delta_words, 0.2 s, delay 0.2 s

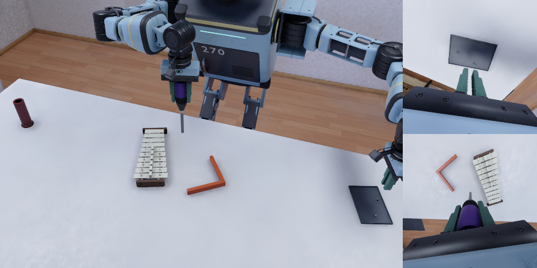R -63 697 952, -1 100 -5, -100 -1 7, 37. L 558 860 740, -1 100 0, 5 0 100, 10. Base. Camera 965, 0 67 75, 100 0 0

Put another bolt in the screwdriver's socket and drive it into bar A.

R up 1 close 36 L left 7 down 28 near 18 cw 19
